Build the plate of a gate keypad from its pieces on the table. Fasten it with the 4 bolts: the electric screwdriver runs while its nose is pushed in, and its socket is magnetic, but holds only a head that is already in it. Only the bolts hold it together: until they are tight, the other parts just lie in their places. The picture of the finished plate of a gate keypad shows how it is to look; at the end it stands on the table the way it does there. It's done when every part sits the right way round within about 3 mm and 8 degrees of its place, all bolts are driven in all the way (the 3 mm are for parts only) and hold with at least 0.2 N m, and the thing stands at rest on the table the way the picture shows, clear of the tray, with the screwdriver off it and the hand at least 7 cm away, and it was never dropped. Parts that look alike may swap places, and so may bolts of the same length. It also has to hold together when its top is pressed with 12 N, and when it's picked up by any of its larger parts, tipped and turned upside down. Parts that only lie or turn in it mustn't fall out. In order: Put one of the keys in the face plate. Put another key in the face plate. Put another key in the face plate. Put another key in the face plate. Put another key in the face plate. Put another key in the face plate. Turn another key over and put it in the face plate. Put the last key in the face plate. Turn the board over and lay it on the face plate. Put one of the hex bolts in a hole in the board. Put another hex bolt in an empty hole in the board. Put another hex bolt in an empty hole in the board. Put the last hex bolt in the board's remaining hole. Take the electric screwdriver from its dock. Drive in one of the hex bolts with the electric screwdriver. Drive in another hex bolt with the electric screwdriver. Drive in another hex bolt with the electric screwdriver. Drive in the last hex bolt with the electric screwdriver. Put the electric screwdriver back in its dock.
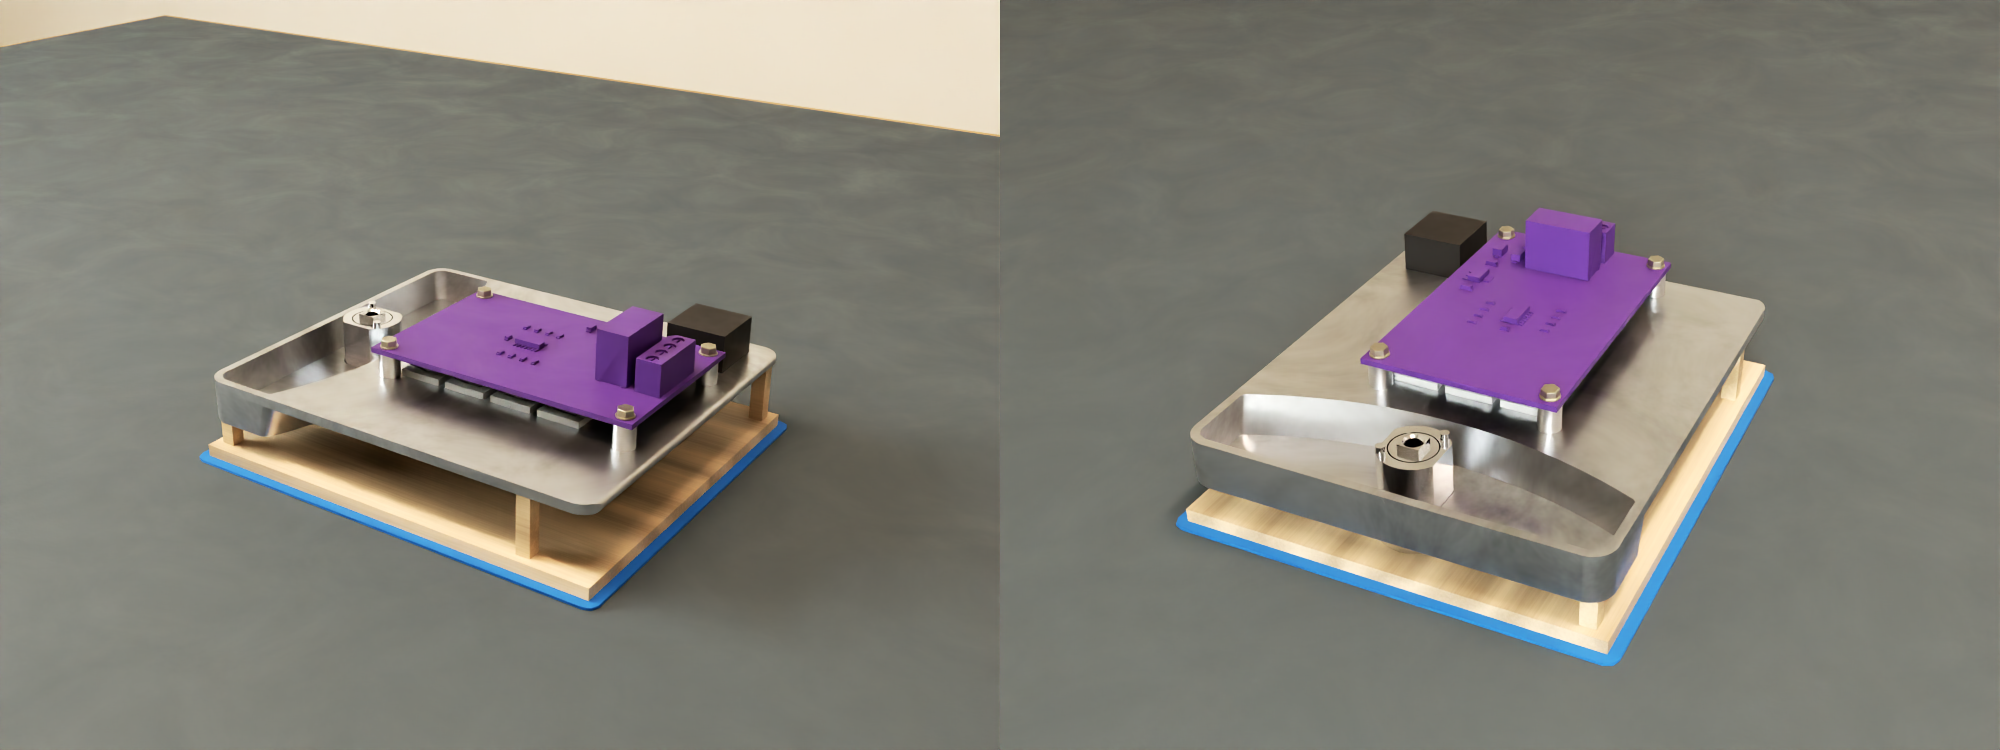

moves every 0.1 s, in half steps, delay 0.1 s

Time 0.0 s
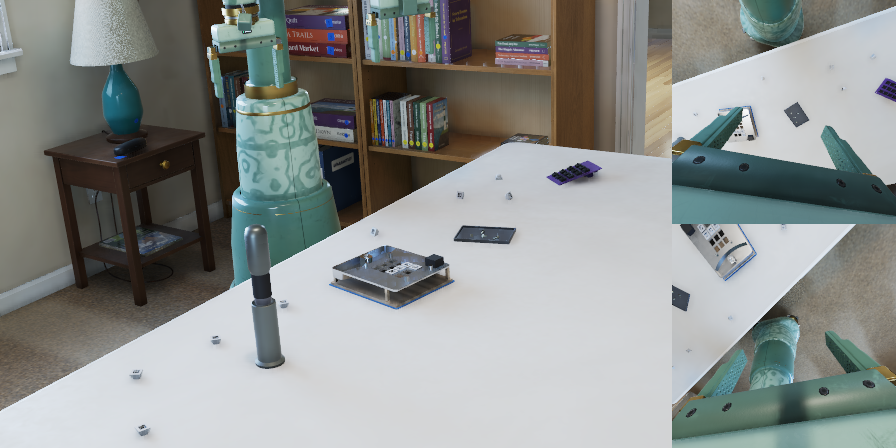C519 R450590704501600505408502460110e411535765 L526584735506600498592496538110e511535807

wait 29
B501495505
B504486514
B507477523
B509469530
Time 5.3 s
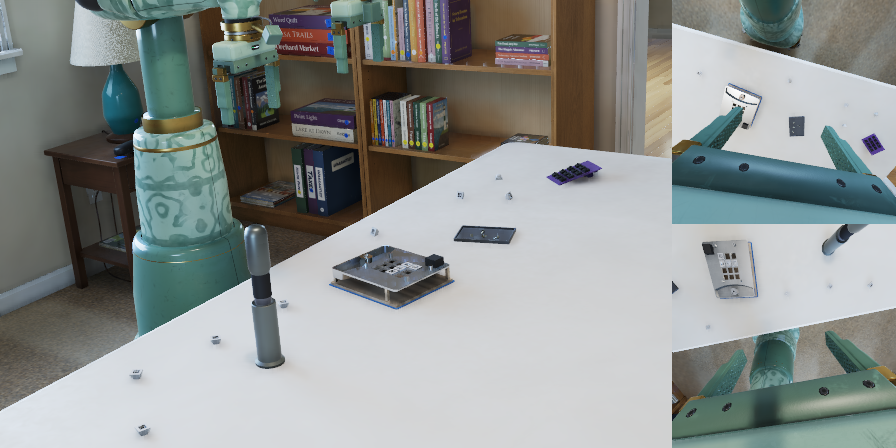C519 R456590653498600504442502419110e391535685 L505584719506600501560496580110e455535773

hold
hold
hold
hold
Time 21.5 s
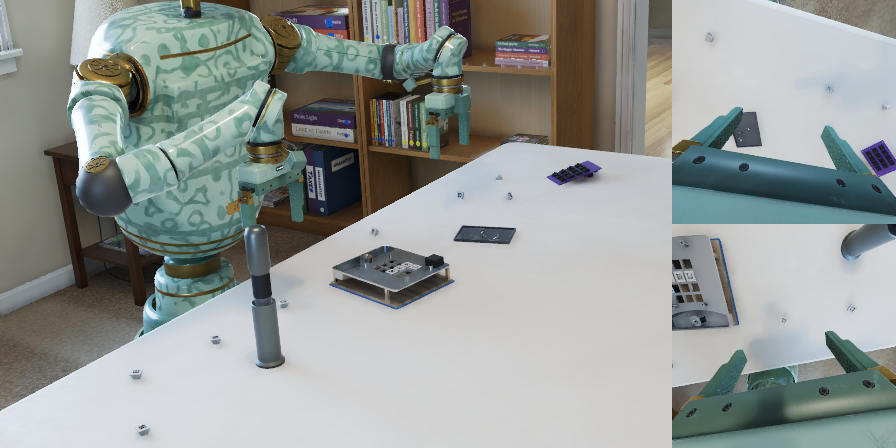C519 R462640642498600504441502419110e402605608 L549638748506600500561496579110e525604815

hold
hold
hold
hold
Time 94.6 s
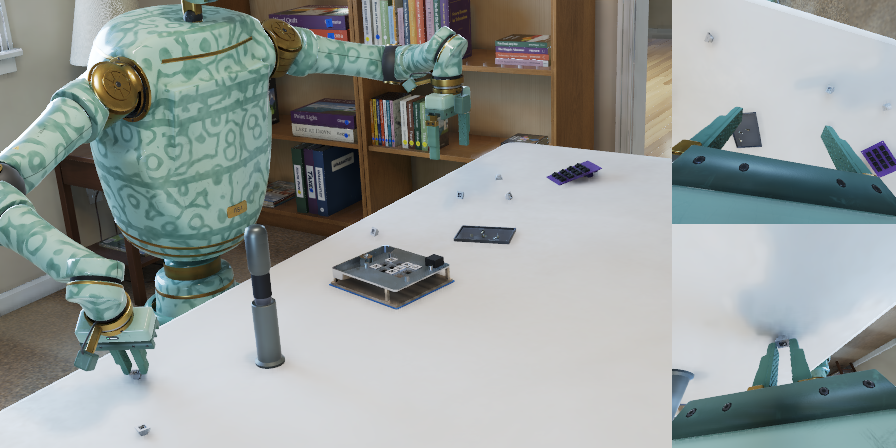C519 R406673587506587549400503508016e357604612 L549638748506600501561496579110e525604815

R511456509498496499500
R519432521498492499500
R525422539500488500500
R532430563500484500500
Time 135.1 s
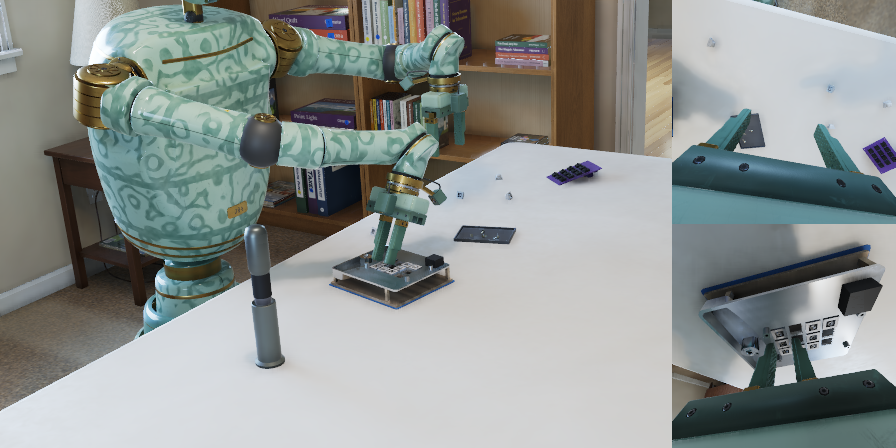C519 R510666664463588469568503427022e459604658 L546636746508600501567494574087e526604814

R490476492 L435522464517568485500
R482466486503498497500 L435532464520574484485
R458454470509496493500 L437536465523576486500e519508449
R433446453515494489506 L440538468527576487484e524488443
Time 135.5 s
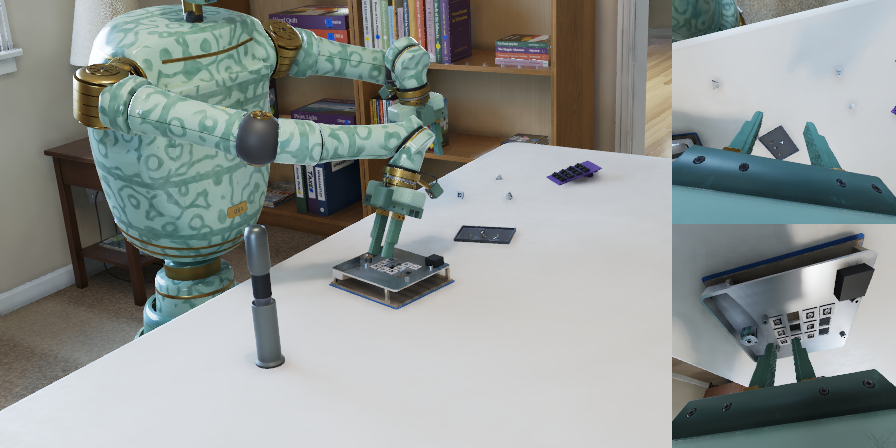C519 R508661662465589470569502428022e455600647 L531642739522597506593477530056e529607804

R419446440519492486500 L440536468531576489500e529478430
R417452439521492487500 L441536469532574490494e528476416
R416458437521492485500 L441538469536572491500e525470398
R413460433521492485500 L439540470539570495500e518466378
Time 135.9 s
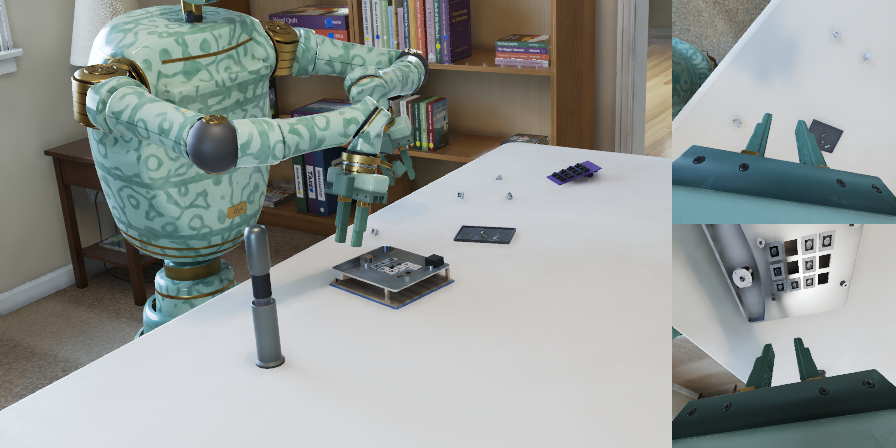C519 R491650650477595480574504433028e434596620 L517651733536592512590469469034e535602786

R413460433521492485500 L440542473541566495500e507470369
R415458434520490484505 L444548474543564496500e492480364
R422464442516492487500 L453548478539556499500
R431474452513494490500 L462546482535546499500
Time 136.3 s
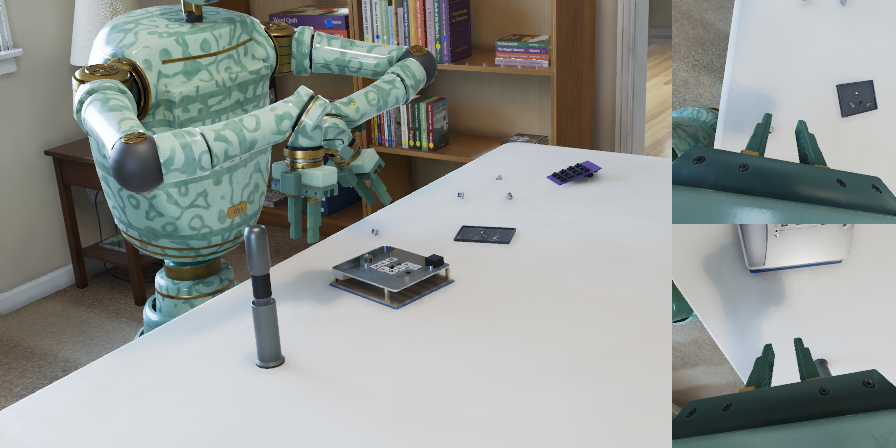C519 R473641635491599493579503439033e406596607 L505661728548586519561483423034e533599758

R449484466508496492500 L476538490523530501500e477524445
R466494477503498497500 L486528496513516501500
R481498488 L496518500506506502500e494506489
R492498494502500501500 L498510499502502501500
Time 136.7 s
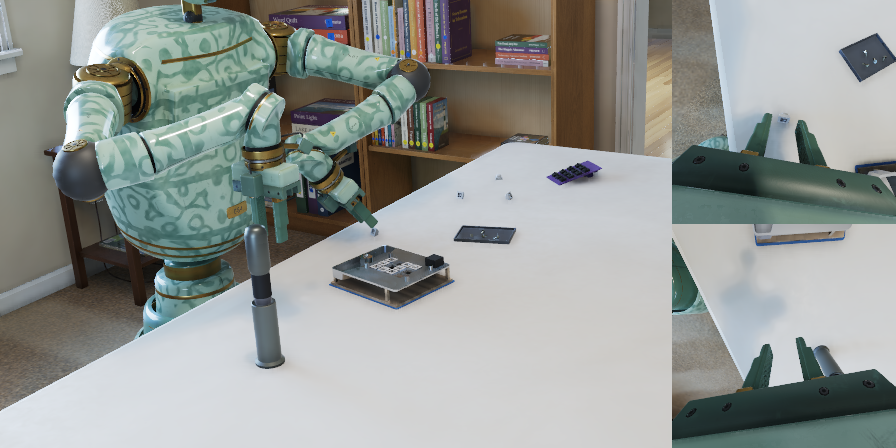C519 R463638629496600498581502441033e394596604 L501669726552582523544496410034e529602750

L500504500500502500500
R496500498
hold
hold
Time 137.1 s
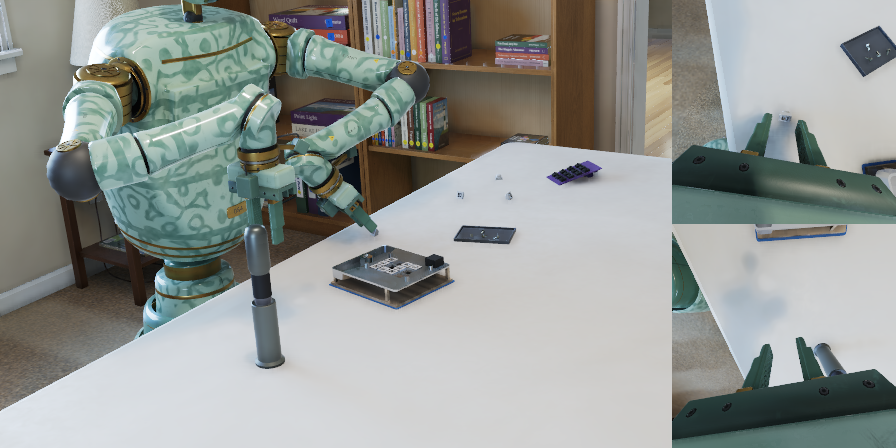C519 R462638628496600499580503441033e393596604 L501670726552582522543497410034e529602750

hold
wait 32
L500502500500498500500
L502506501
L504508502500498500500
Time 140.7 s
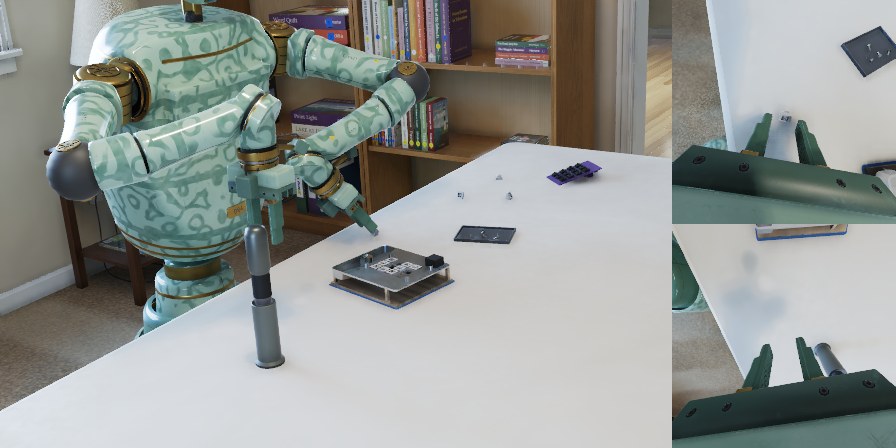C519 R462638628496600499580503441033e393596604 L501670726552582523544497410034e529603750

L503506503500496500500
L503506503
L503508503500498500500
L504508502500498500500
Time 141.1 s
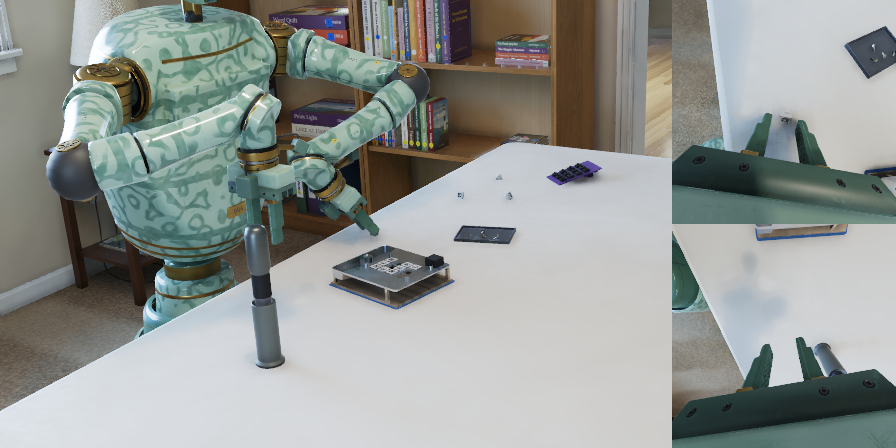C519 R462638628496600499580503441033e393596604 L502672727551582524546497411034e529604751

L502506501500496500500
L500506500
L500506500
L500508500
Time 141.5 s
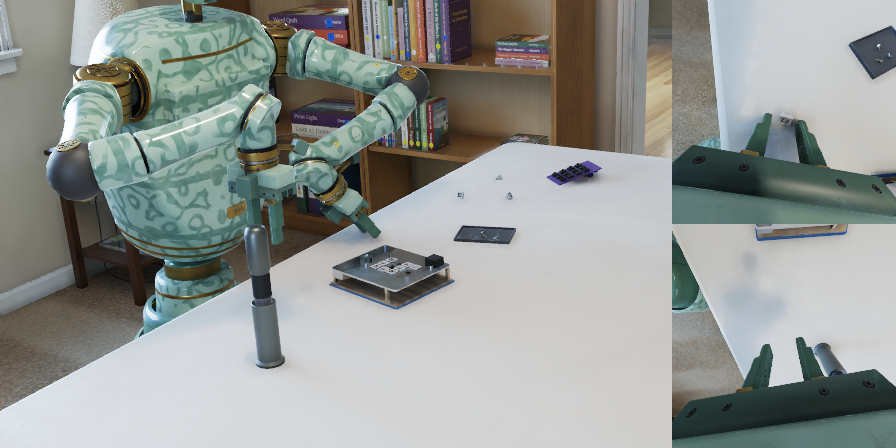C519 R462638628496600499580503441033e393596604 L502674727551582525548497412034e529606752

L499508502
L500500500
hold
hold
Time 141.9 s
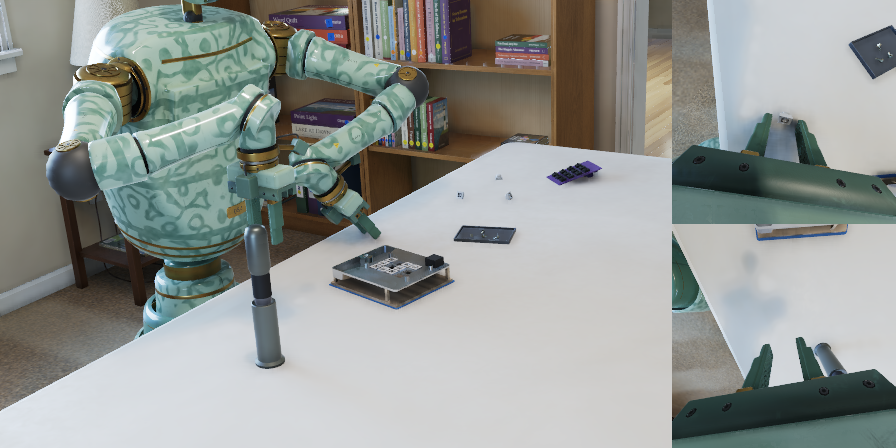C519 R462638628496600499580503441033e393596604 L502674726551582525548497412034e529605751

hold
hold
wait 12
L499500502500500500496
hold
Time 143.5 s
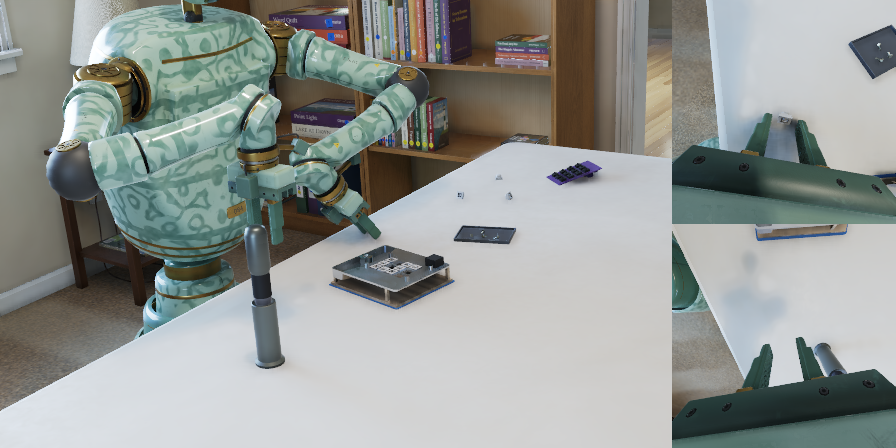C519 R462638628496600499580503441033e393596604 L502674726551582525548497412034e529606752

L499500502500500500496
hold
L500500500500500500496
hold
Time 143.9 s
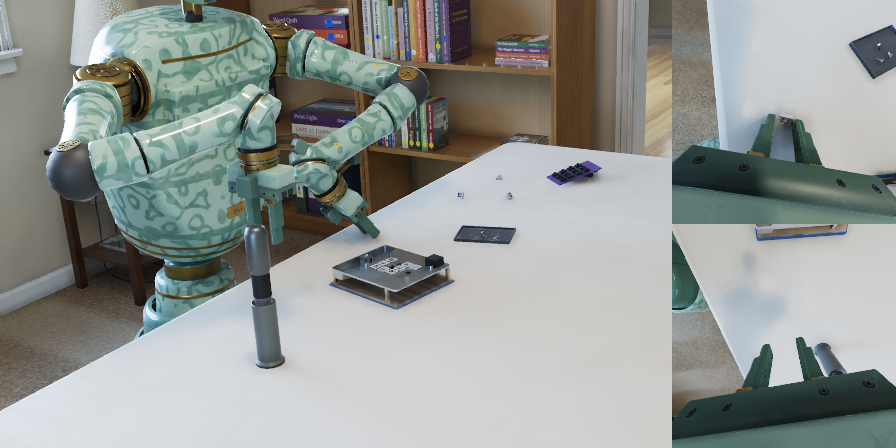C519 R462638628496600499580503441033e393596604 L502674727551582525548497412022e529606751

L500500500500500500496
hold
L499500502500500500496
hold
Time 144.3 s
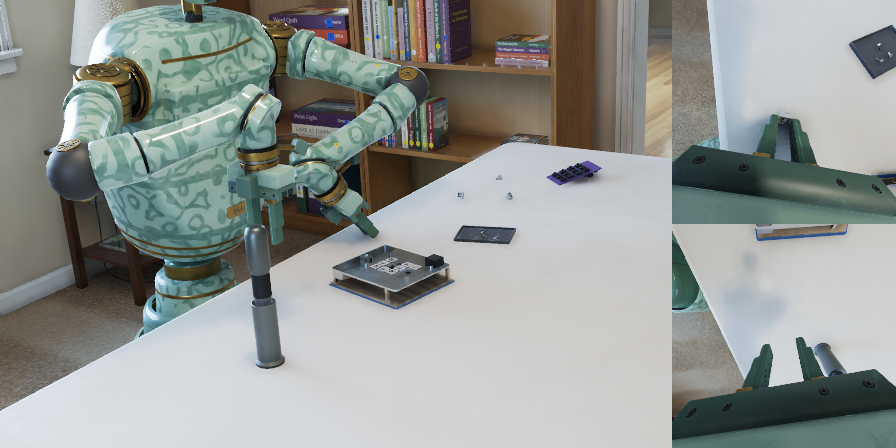C519 R462638628496600499580503441033e393596604 L502674727551582525548497412017e529605751

L499500502500500500496
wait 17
L500496500
L500480494496498500500
L501460487490494498500
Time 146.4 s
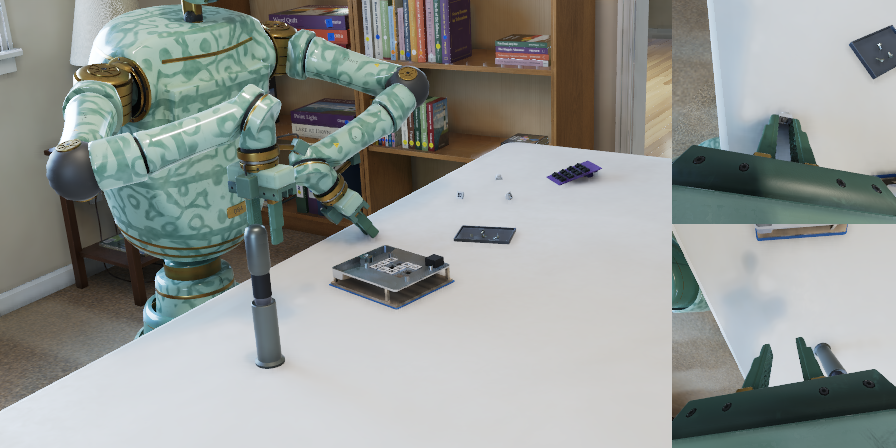C519 R462638628496600499580503441033e393596604 L502673727551582525548497412017e529604751

L503438477476482494500
L505422467460468492500e514434504
L510422456451458493500
L514434445448456494500
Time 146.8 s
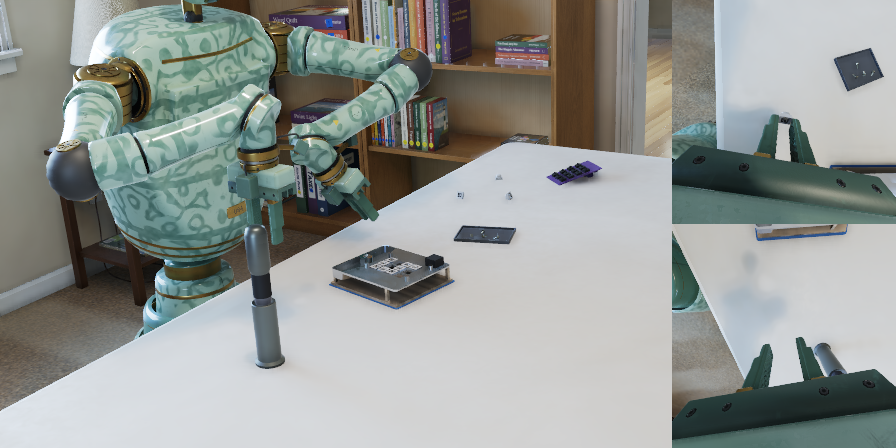C519 R462638628496600499580503441033e393596604 L503659721551585515561476425017e532591752

L515452433446454495500
L517466423444452498500e502496505
L516480420445452501500
L516490420444452505500
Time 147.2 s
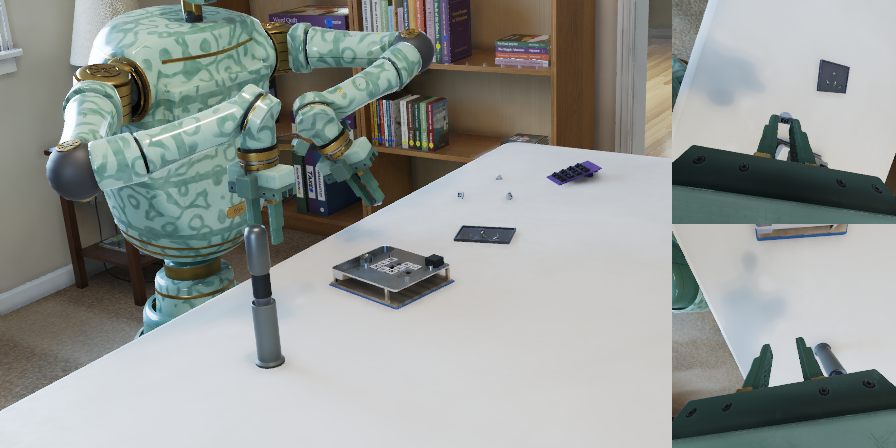C519 R462638628496600499580503441033e393596604 L506650705550586498581452466017e533588753

L514494419445452507500
L515496417445452512500
L518502416446452514500e495546502
L519508417447452517500
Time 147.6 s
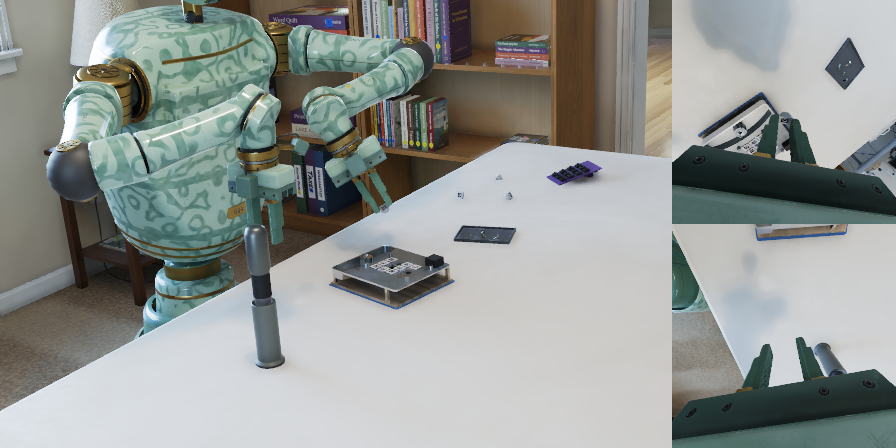C519 R462638628496600499580503441033e393596604 L509649687548586482588455516017e532594752

L518518416448452520500
L515530422452456521500
L512542436459464520500
L507548451467472517500
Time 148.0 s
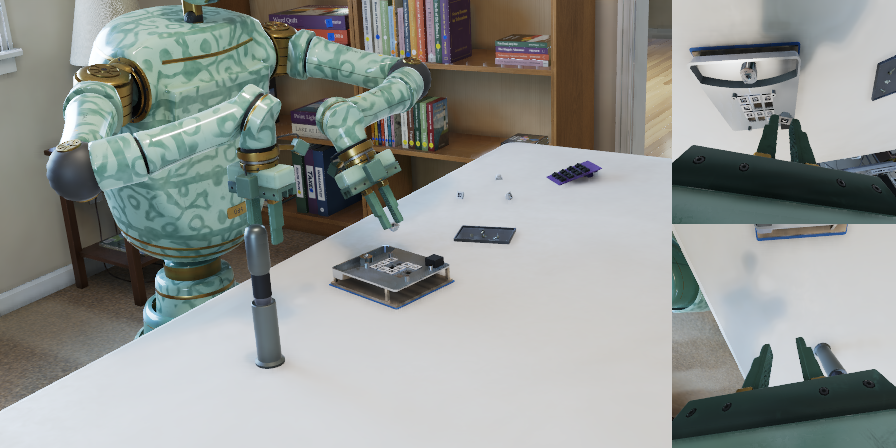C519 R462638628496600499580503441033e393596604 L514653669543584468579482558017e529606751

L503538471480482511500
L502526486490492504500
L500518494
L499510497497500501500
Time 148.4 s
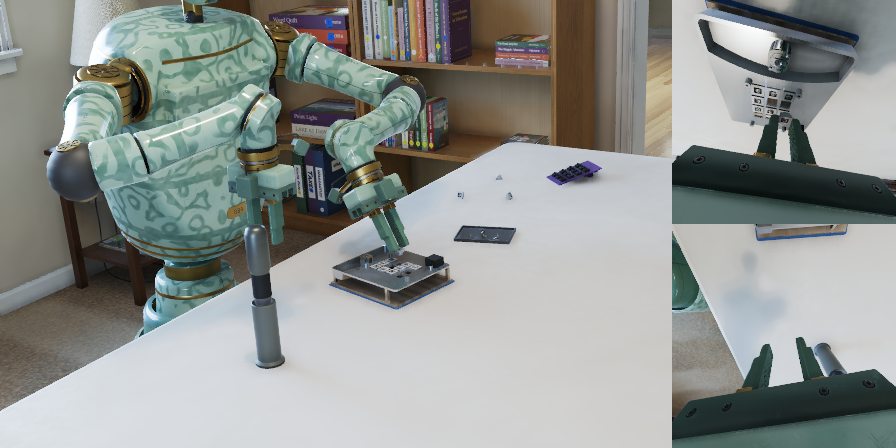C519 R462638628496600499580503441033e393596604 L515660663541583462573495569017e527612751

L498504499
hold
hold
hold
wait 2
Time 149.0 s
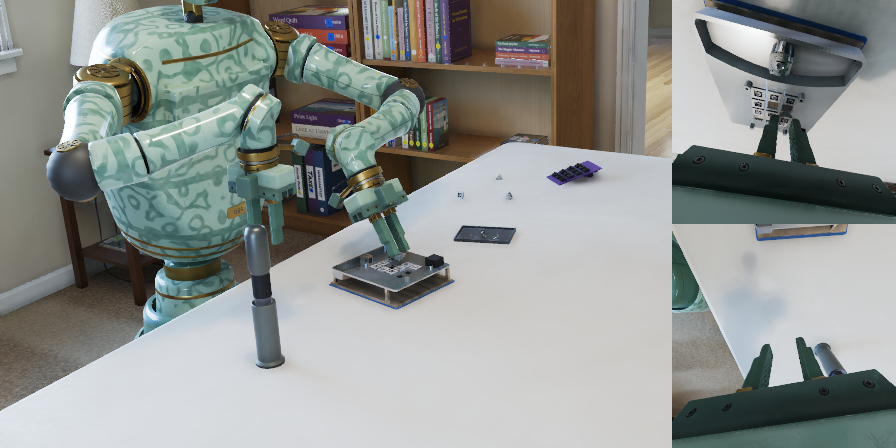C519 R462638628496600499580503441033e393596604 L515661663541583461573496568017e527612751

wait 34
L500500500
L500502500
L499504502
L499506502
L499506502
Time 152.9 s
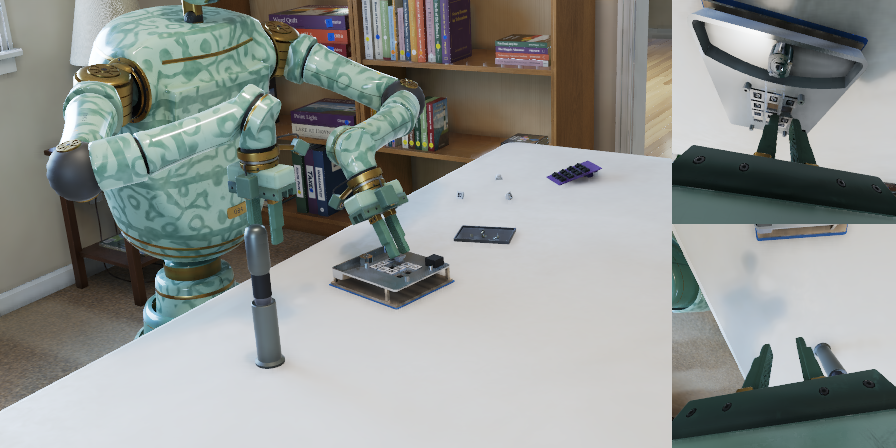C519 R462638628496600499580503441033e393596604 L515662663541583461573496568017e526613751

L499506502
L499506502
L499506502
L497506501
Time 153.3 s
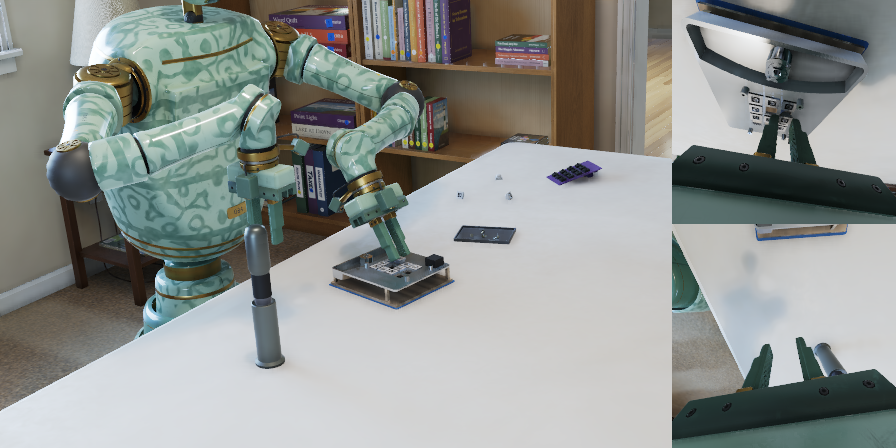C519 R462638628496600499580503441033e393596604 L515663663541583461573496568017e526614752

L499508502
L500506500
L500504500
hold
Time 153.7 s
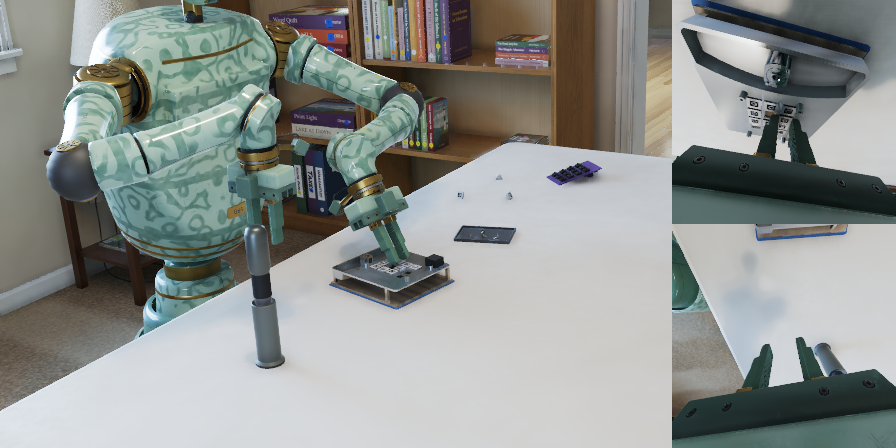C519 R462638628496600499580503441033e393596604 L515665663541583461573496568017e526614752

L500500500
hold
hold
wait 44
L499500502500500500514
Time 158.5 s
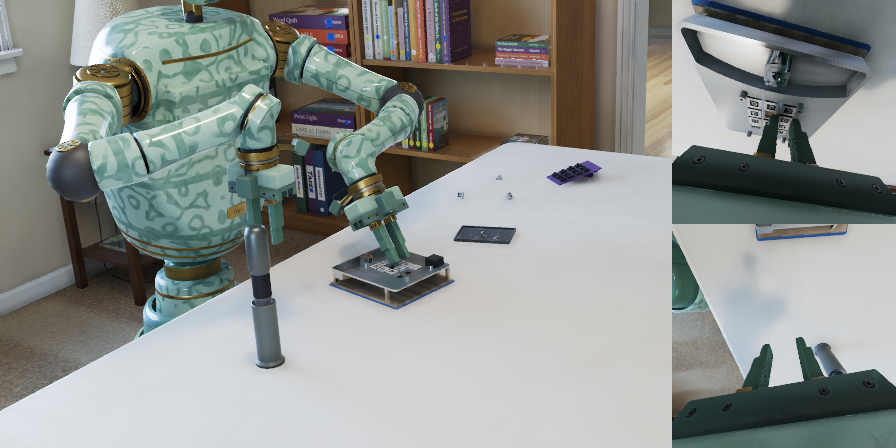C519 R462638628496600499580503441033e393596604 L515665663541583461573496568017e526614752

L499500502500498500506
hold
hold
hold
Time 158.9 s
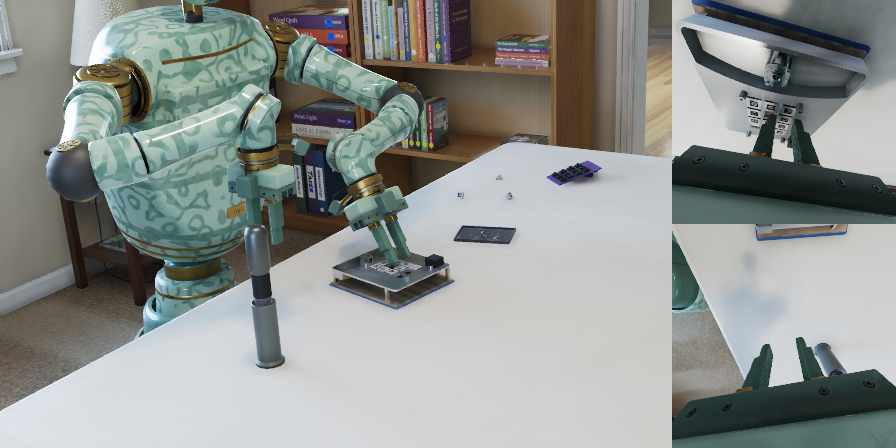C519 R462638628496600499580503441033e393596604 L515665664541583462572496569023e526614752

L500496500
L500492500
L502482510503502499500
L506474522505504498505
L513472547513510495500
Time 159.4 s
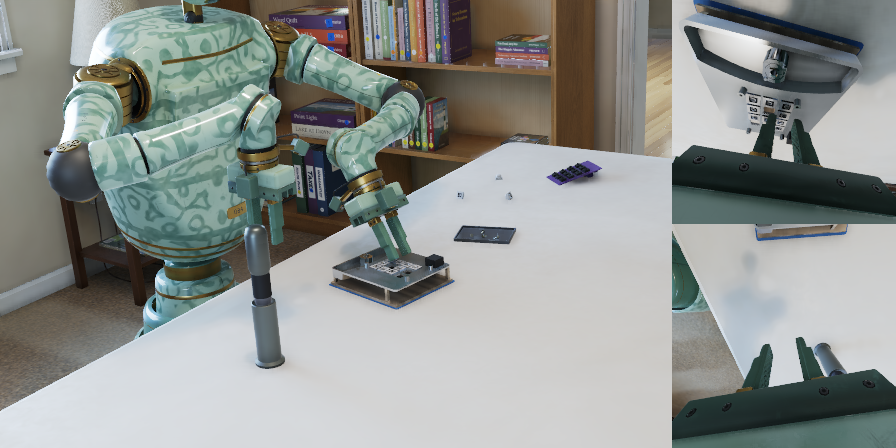C519 R462638628496600499580503441033e393596604 L516661666541583463573494568028e527612753

L521476574521516491500
L528484590529520488500
L531494593533524488500
L530500595534526490500
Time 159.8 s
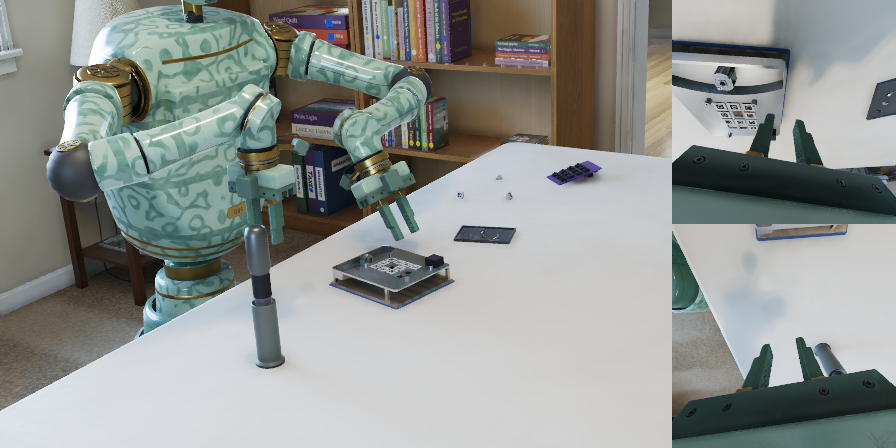C519 R462638628496600499580503441033e393596604 L521658683543586472581477554028e533606764

L531502597536526491505
L531502597538526492500
L531504597540528493500
L529504592539530495500
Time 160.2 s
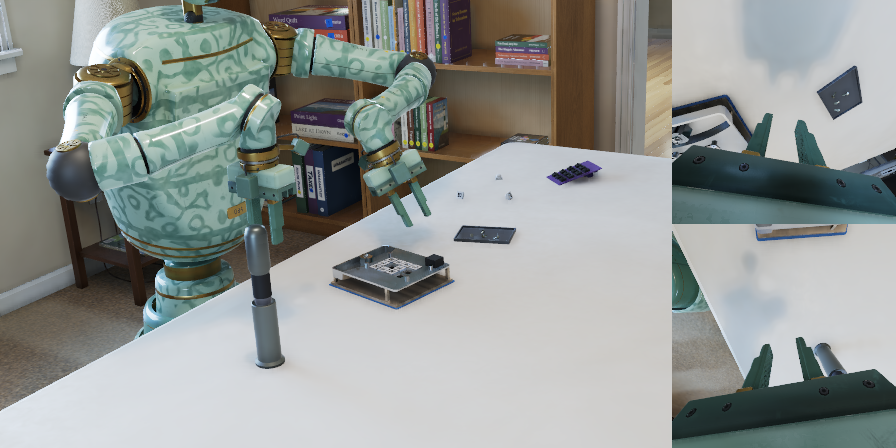C519 R462638628496600499580503441033e393596604 L527659703545588486587460528033e535601776

L529506592540530497500
L528506594542530498500
L529504592541530500505
L530502595540528502500
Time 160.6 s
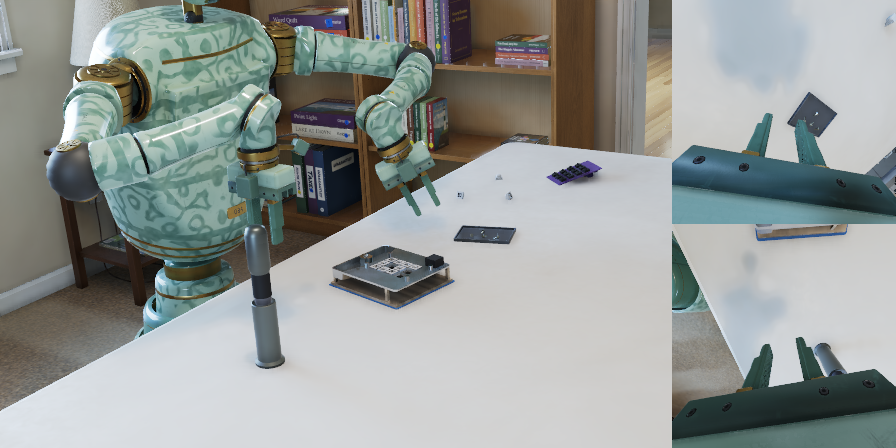C519 R462638628496600499580503441033e393596604 L534660723545589502589455495038e536598787

L532504596540528504497
L532504596541528506500
L532502594540528508500
L532500594537526509500
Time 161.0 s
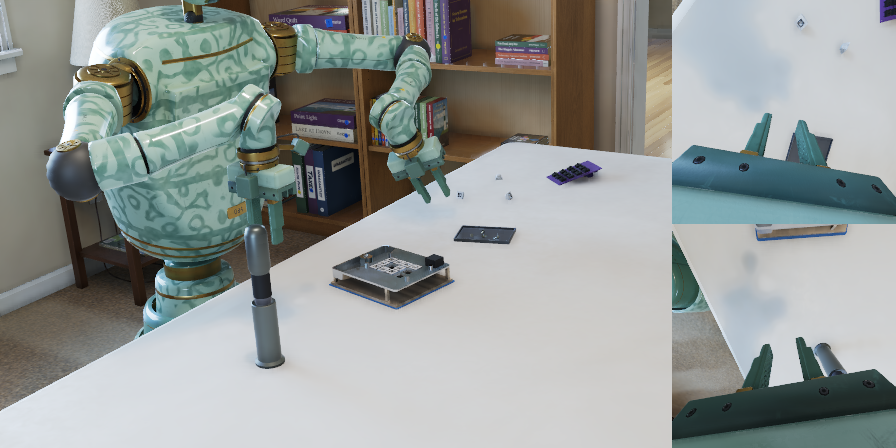C519 R462638628496600499580503441033e393596604 L541661743544588518586465464035e534595799

L532502596537526511500
L531508593535524510500
L532514589532522511500
L530522580530518512500
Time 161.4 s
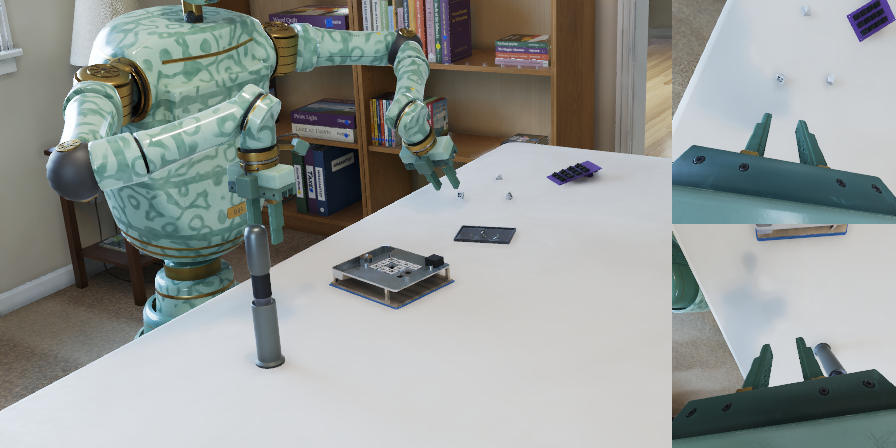C519 R462638628496600499580503441033e393596604 L548663763541585533580484442035e530595810

L524528566524516510500
L516528546516510504500
L509522525508506501500
L504514510504502502500
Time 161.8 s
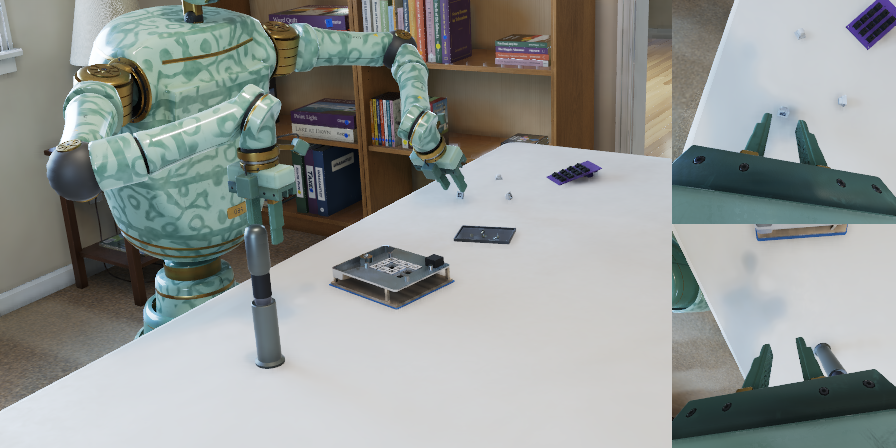C519 R462638628496600499580503441033e393596604 L552669773540582540575496434035e528596814

L502506505
hold
L499500502
L500500500
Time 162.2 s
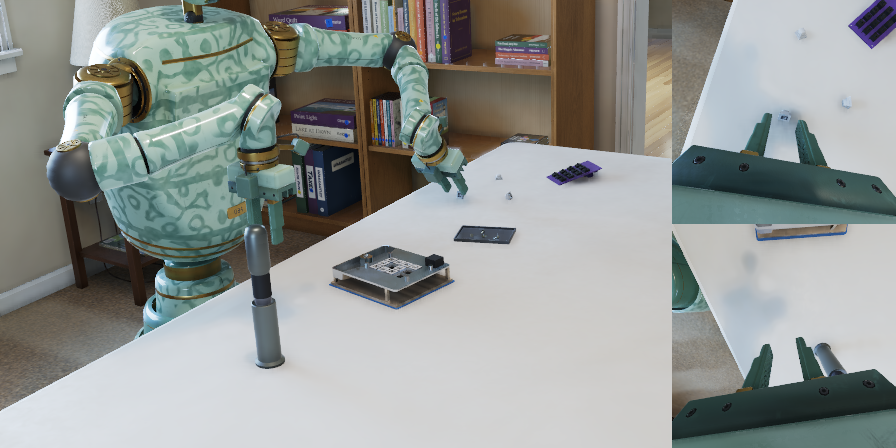C519 R462638628496600499580503441033e393596604 L553670774540582541575497434035e528597814

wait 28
L499500502
L501504503
L501506503
L501506503
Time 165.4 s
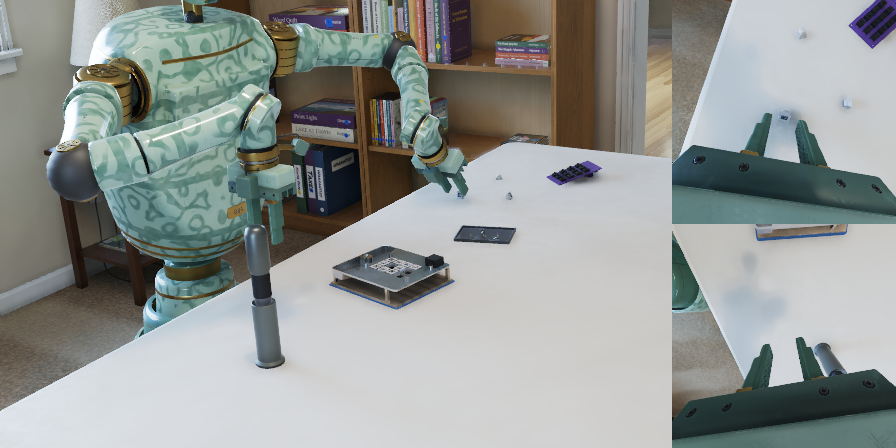C519 R462638628496600499580503441033e393596604 L553670774540582541575497434035e528597814

L500506504
L500508504
L503508503
L503508503
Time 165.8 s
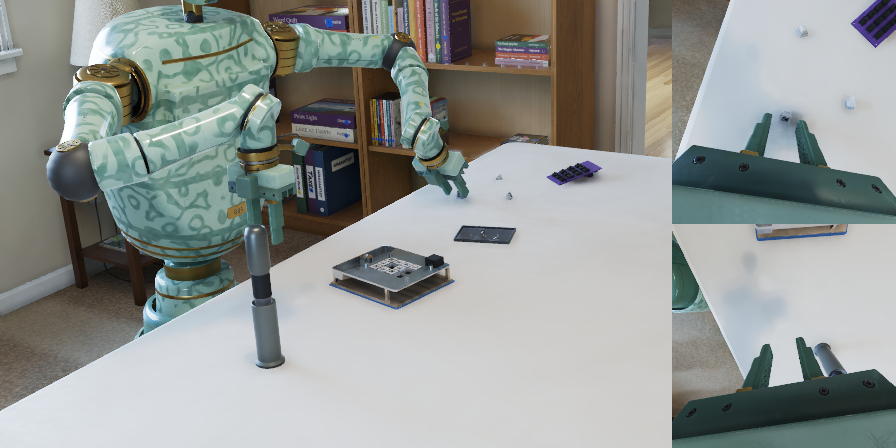C519 R462638628496600499580503441033e393596604 L553672775540582541575497434035e528598814

L501506503
L500506500
L500508500
L500508500
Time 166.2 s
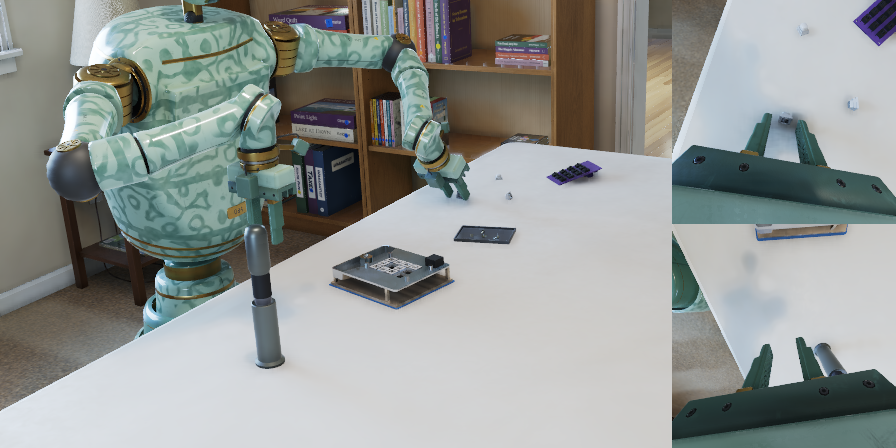C519 R462638628496600499580503441033e393596604 L554674775540582541575496434035e528598814

L500500500
hold
hold
hold
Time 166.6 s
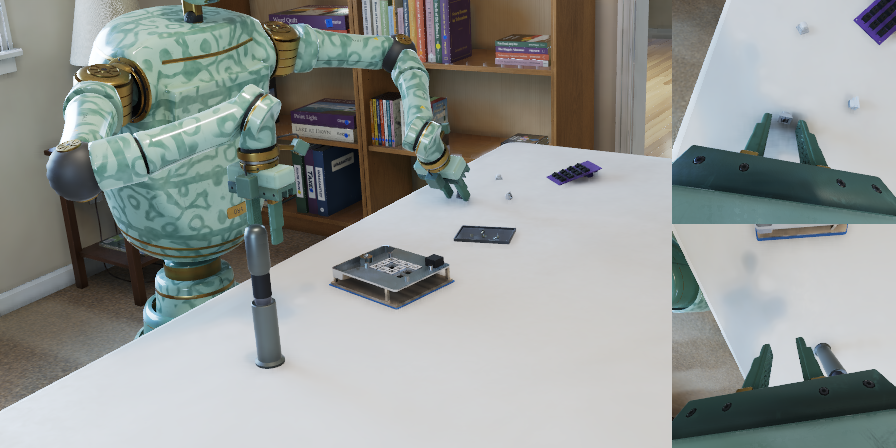C519 R462638628496600499580503441033e393596604 L554674775540582541575497434035e528598814

hold
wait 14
L499500502500500500496
hold
L499500502500500500496
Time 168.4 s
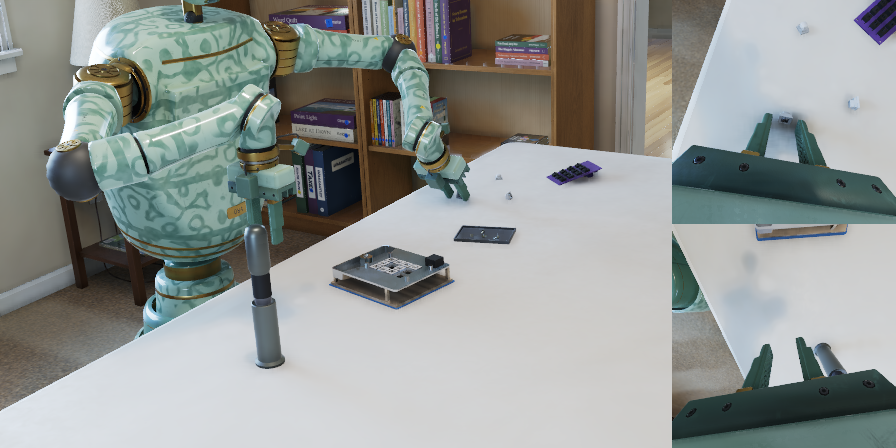C519 R462638628496600499580503441033e393596604 L554674775540582541575497434031e528598814

L499500502500500500496
L500500500500500500496
L500500500500500500496
L500500500500500500496
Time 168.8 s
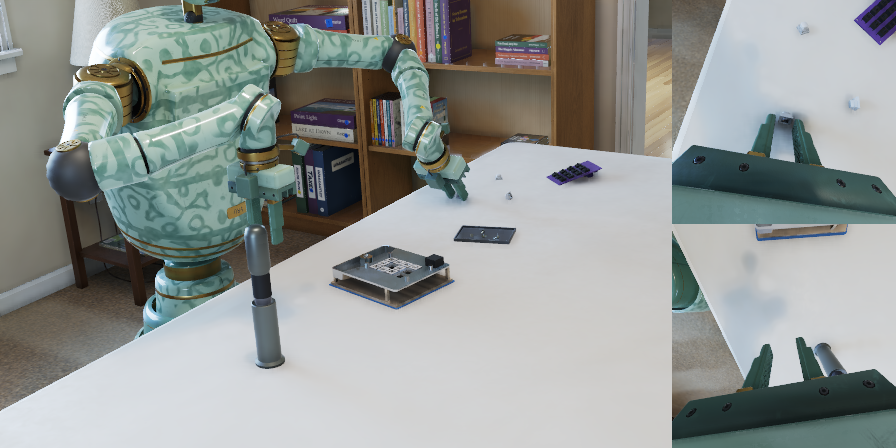C519 R462638628496600499580503441033e393596604 L554674775539582541575497434023e528598814

L500500500500500500496
L500500500500500500496
L500500500500500500496
hold
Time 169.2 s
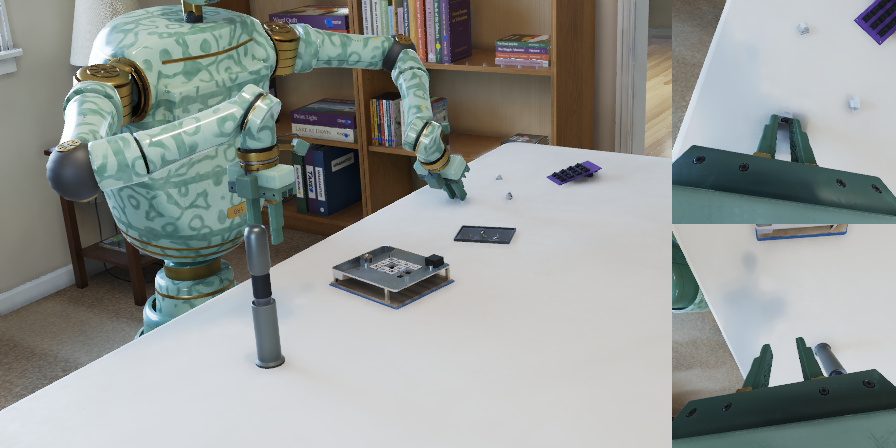C519 R462638628496600499580503441033e393596604 L554674775539582541575497434017e528598814

L499500502500500500496
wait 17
L497496497
L493484486
L489470469497502503500
L481466442490502509500
